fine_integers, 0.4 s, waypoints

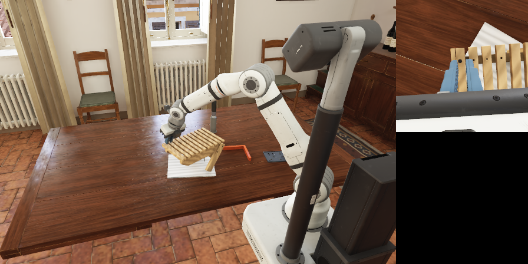R 573 419 195, 40 19 -90, 40 -92 -2, 12. Base. Camera -505 575 874, 83 -23 -50, -27 -96 0
57336,41882,19511,-28946,-5977,-6725,1203,0,0,0

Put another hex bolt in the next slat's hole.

61083,27497,21276,-29666,-8678,-1629,1048,-1,4,0
